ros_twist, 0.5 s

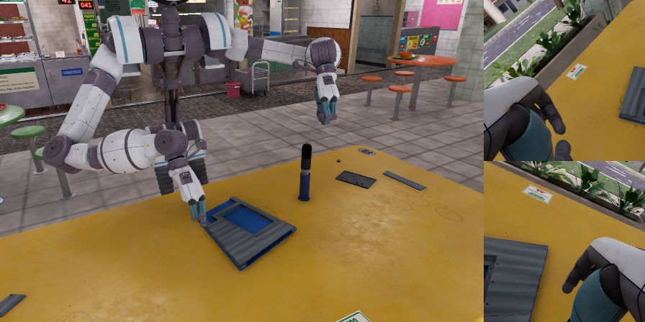R 661 -120 861, -5 14 -99, 99 -12 -7, 35, tips 21 16 153, 22 89 155, 8 54 92. L 644 360 1089, 0 1 -100, -94 34 1, 2, tips 24 -42 134, 26 -75 136, 9 -54 92. Base. Camera 1529 -368 1458, -83 38 -42, 43 90 -3

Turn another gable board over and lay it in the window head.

right_twist: {linear: {x: 0.004, y: -0.106, z: 0.017}, angular: {x: -0.06, y: 0.13, z: -0.68}}
right_gripper: {position: 0.011}
right_thumb: {thumb_x: 0.002, thumb_y: 0.035, thumb_z: -0.006}
right_index: {index_x: 0.005, index_y: -0.037, index_z: -0.008}
right_middle: {middle_x: 0.002, middle_y: 0.000, middle_z: -0.006}
left_twist: {linear: {x: 0.000, y: 0.000, z: 0.000}, angular: {x: 0.00, y: 0.00, z: 0.00}}
left_gripper: {position: 0.003}
left_thumb: {thumb_x: 0.000, thumb_y: 0.000, thumb_z: 0.000}
left_index: {index_x: 0.000, index_y: 0.000, index_z: 0.000}
left_middle: {middle_x: 0.000, middle_y: 0.000, middle_z: 0.000}
cmd_vel: {linear: {x: 0.000, y: 0.000}, angular: {z: 0.000}}
